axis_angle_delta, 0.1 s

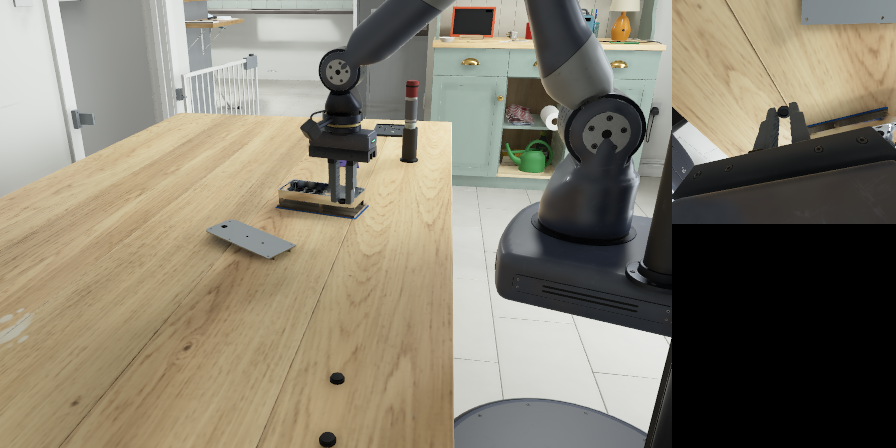R 456 112 77, 0 0 -100, 99 11 0, 17. Base. Camera -5 991 429, 44 -81 -38, -88 -47 0

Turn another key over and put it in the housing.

position: 3.4 -3.7 0.1; rotation: -0.14 0.02 -0.99 0.5; gripper: 1.4
